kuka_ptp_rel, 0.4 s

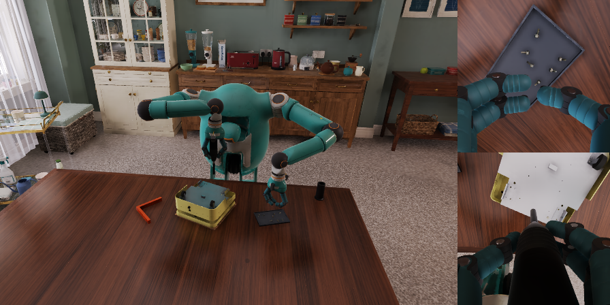R joints 97 48 -65 121 -78 96 -1, 331 -67 275, -1 -4 -100, 9 -100 3, 23, tips 0 -20 145, 12 20 146, -12 19 147. L joints 69 63 -72 109 -101 78 112, 415 222 78, -2 -1 -100, 62 78 -2, 6, tips 0 12 129, 12 -11 131, -12 -11 131. Torso joints 481. Base. Camera 1551 108 922, -89 -8 -46, -9 100 1

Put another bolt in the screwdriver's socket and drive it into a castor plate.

R: PTP_REL {A1 0.01, A2 -0.03, A3 -0.03, A4 -0.02, A5 0.01, A6 -0.02, A7 0.26}
R: GRIP(7.7)
L: PTP_REL {A1 -0.82, A2 -8.58, A3 -1.49, A4 -2.13, A5 -5.64, A6 0.56, A7 15.17}
L: GRIP(5.6)
